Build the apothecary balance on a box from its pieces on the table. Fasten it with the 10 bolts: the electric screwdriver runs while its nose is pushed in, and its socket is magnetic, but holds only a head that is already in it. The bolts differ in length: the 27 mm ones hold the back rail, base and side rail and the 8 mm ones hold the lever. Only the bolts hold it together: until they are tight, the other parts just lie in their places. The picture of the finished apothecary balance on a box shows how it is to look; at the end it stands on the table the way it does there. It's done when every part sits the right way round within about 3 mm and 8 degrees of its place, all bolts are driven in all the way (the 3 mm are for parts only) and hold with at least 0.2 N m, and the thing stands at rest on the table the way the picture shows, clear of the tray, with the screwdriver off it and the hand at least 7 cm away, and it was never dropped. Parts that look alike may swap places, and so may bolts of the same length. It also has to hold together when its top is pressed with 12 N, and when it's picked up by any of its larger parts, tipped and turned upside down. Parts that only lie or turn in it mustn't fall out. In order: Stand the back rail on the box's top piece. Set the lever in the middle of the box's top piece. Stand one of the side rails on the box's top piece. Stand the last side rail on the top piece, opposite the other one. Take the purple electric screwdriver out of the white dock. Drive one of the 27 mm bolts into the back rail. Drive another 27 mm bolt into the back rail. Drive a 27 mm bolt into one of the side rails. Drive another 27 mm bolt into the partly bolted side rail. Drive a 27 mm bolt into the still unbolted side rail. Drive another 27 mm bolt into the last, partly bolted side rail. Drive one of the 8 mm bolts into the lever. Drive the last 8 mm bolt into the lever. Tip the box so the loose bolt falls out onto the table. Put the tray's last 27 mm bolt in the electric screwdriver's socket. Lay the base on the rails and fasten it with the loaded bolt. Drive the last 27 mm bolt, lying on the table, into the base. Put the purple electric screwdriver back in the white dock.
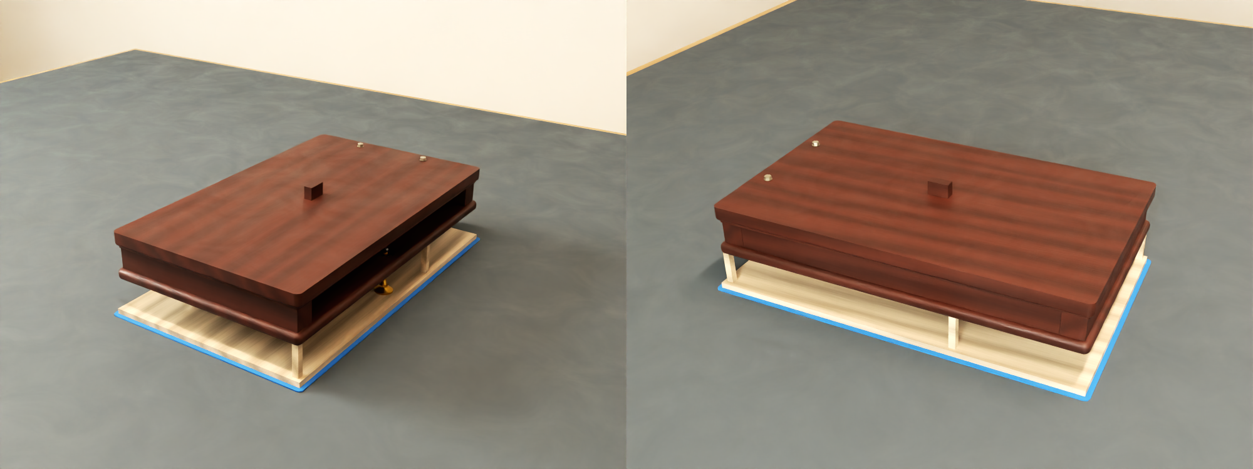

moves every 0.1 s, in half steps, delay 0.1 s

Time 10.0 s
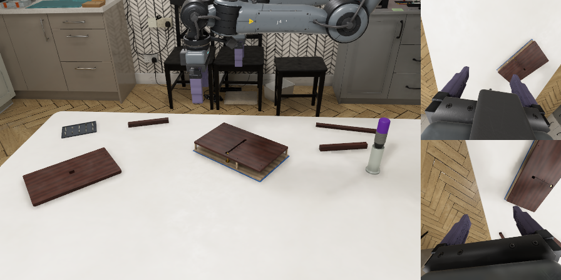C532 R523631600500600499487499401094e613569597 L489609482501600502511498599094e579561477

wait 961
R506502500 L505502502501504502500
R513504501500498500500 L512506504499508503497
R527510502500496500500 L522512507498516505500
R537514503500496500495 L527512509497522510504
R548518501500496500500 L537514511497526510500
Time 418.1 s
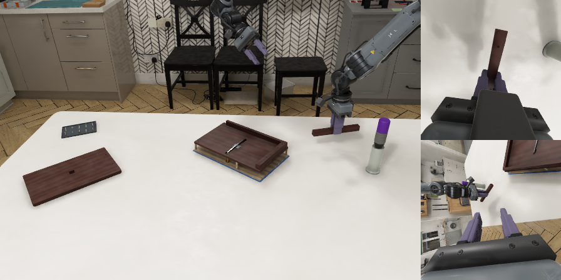C532 R547630600552558437434574514042e518550706 L607682544500600498521498402017e654555518

L411492524500468500500
L407492525500468500500
L405492522500468500500e458534546
L409492520500468500500
L412492521500468500500
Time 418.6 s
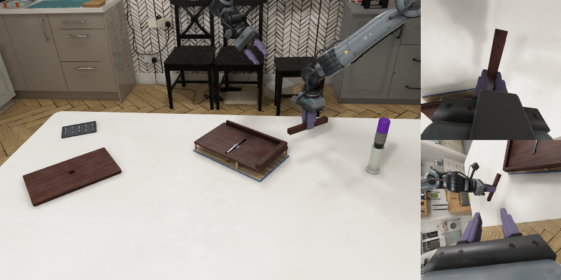C532 R546630600552558437434574514042e518550706 L582680550500600498550498413017e644564528

L411490520500468500500
L410490518500468500500
L412490517500470500500
L420494516498474501500
L437496514498478501500
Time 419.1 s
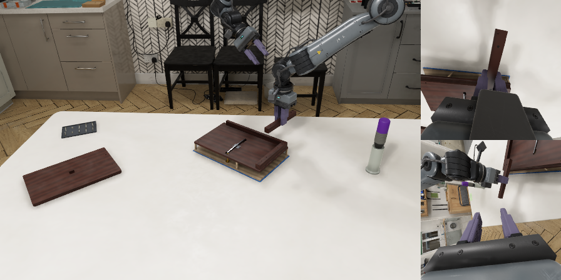C532 R547630600552558437434574514042e518550706 L558678555501600499574498432017e629571540

L459496510500484500500
L474498506500490500500
hold
hold
hold
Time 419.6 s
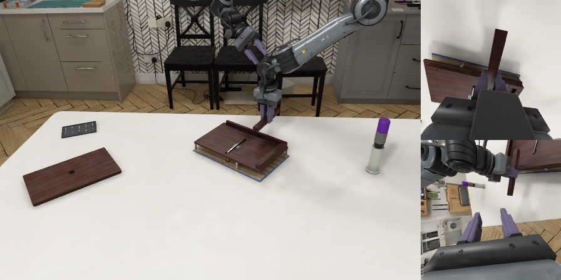C532 R546630600552558437434574514042e518550706 L547677558501600498582498443017e620572545

hold
hold
hold
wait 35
B503498499
B512493497
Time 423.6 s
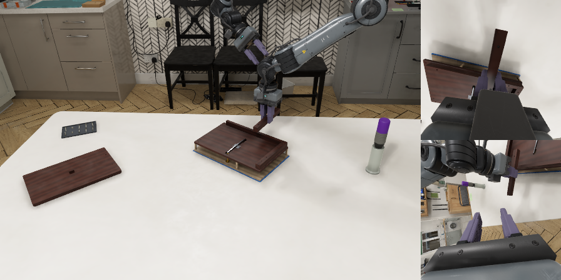C532 R547630600552558437434574514042e518550706 L547677558501600498582498443017e620572544

B524487493
B536481490
L494498500 B544475487
B549472486
B551471485
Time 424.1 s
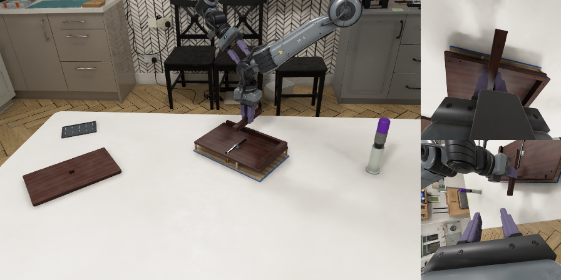C532 R526630601550558435435574516042e504550709 L525677560501600498580498440017e601572544

B549473486
B543476487
B535481490
B524487493
B511493497
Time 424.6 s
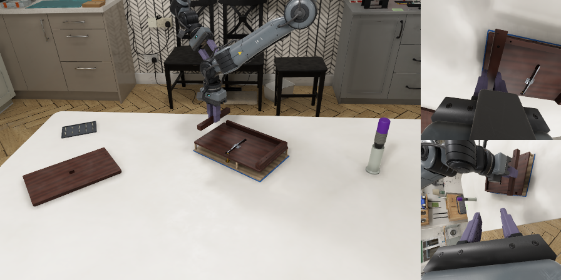C532 R497630605547558433436574519042e480550713 L494677564501600498577498436017e568572544

hold
hold
hold
hold
hold
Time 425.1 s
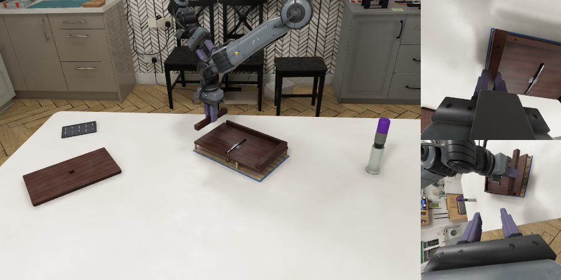C532 R496630605547558433436574519042e478550714 L493677564501600498577498436017e565572544

hold
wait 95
L500504500
L499512498
L499524496
L498534494
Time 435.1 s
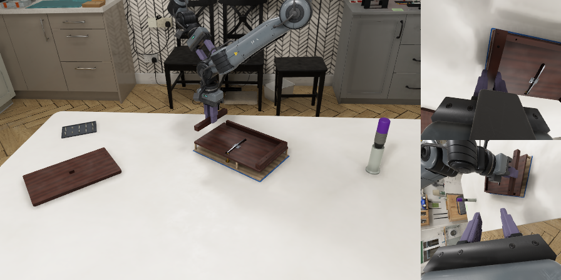C532 R496630605547558433436574519042e477550714 L493678564501600498577498436017e564572544

L499536496
L499532496
L502526499
L500516500
L500508500
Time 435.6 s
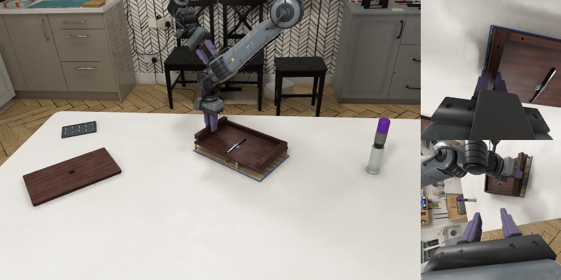C532 R496630605546558433436574519042e477550714 L493687563501600498577498436017e557572546

hold
hold
hold
L500500500
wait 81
L500502500
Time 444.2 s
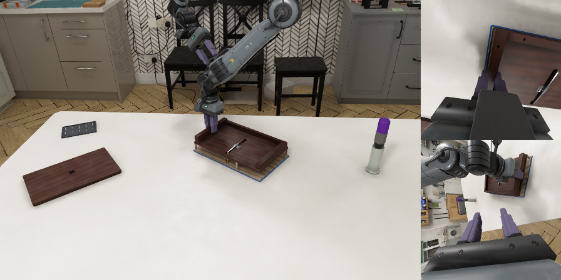C532 R496630605547558433436574519042e477550714 L493688563501600498577498436017e556571546

L501504497
L499506498
L499506498
L499504498
L497504499500500500500
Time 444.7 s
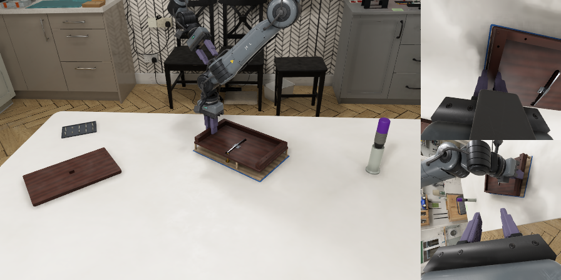C532 R496630606547558433436574519042e477550714 L493689563501600498577498436017e555571547

hold
hold
hold
hold
hold
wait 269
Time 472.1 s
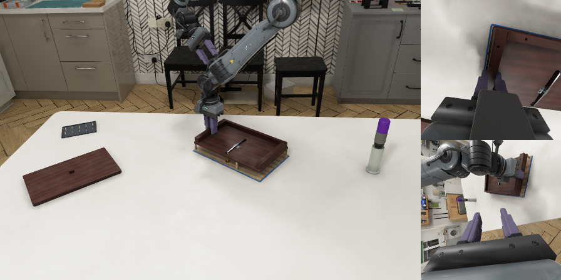C532 R496630606547558433436574519042e477550714 L493690562501600498577498436017e555571547

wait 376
L500502500502500499521
hold
hold
hold
hold
hold
R499502503502502499500 L501496502
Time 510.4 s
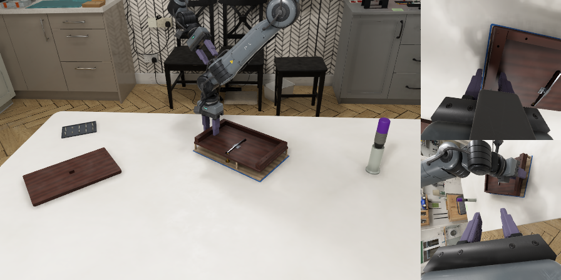C532 R496630605547558433436574519042e477550714 L493690562501600498577498436038e554571547

R497504508504504499500 L503488501
R496506517506510500503 L504478499
R492508524510516498500 L505466496
R491512531514520497496 L506458489500494500500
R489514539518524497500 L506454476500488500500
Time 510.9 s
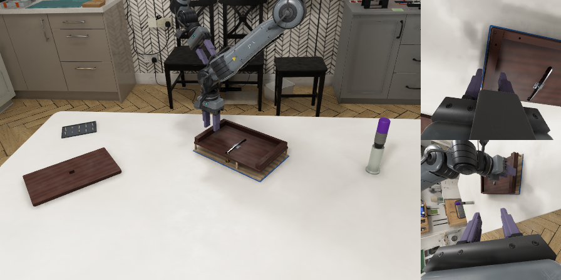C532 R495631610541561433439573530045e479549718 L493684562501600499578498437038e559572545

R489516543520526496491 L509456462500482500503e546500493
R488514546518528497500 L516464447500474500500
R490514547518528497489 L518470437500468500505
R490514547520528496500 L516470430499466498500
R488516547520528496500 L516470430499466498506
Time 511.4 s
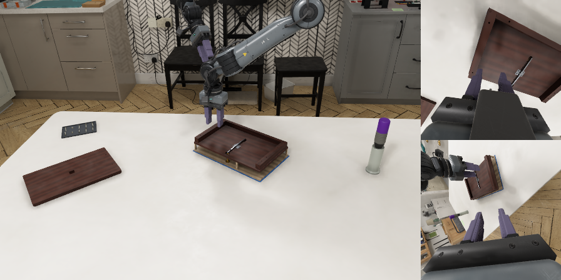C532 R492636622527572436453567557034e484543727 L497673548501600499590498456042e572571542

R489516549520526496500 L517472429500466500500
R493516548518526497496 L520474430500466500500
R488516547518528497500 L519474426500466500500e519500516
R487516548520528496500 L516474430500466500504
R484516547520526496500 L514474432500466500500
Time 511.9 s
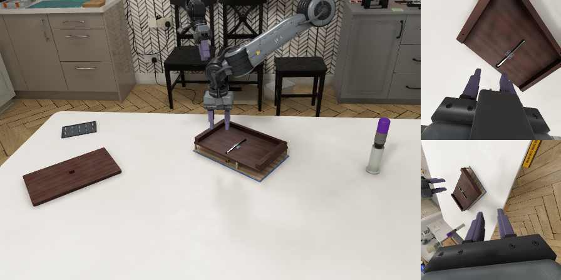C532 R489640635514583446473556578030e487537734 L502665528502600500599498488049e579571544

R488516546518526497496 L511472429500466500500
R490516547518526497500 L515472428499466498500
R493518548520526496500 L515470428499466498504
R491518549520528496500 L513470428498464501500
R491516549520528496496 L513470428498464501500
